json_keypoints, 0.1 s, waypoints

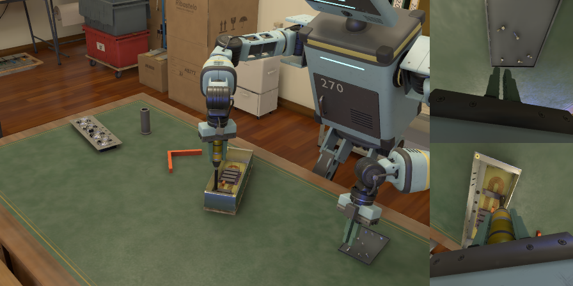R 620 -134 153, 0 0 -100, 89 -46 0, 33. L 538 322 43, 27 3 -96, 12 99 7, 8. Base. Camera 1550 775 918, -62 -62 -48, -71 70 2
{"right": {"points": [620.1, -133.6, 272.6, 596.1, -121.4, 152.7, 643.0, -145.8, 152.4]}, "left": {"points": [505.7, 317.9, 158.8, 539.9, 336.0, 44.4, 536.7, 308.1, 42.5]}, "base": [0.0, 0.0, 0.000]}

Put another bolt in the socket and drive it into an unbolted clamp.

{"right": {"points": [617.5, -132.0, 267.9, 608.4, -127.5, 148.0, 626.5, -136.8, 147.9]}, "left": {"points": [506.0, 318.2, 158.7, 540.3, 340.3, 44.3, 536.2, 302.6, 42.1]}, "base": [0.0, -0.7, 0.000]}
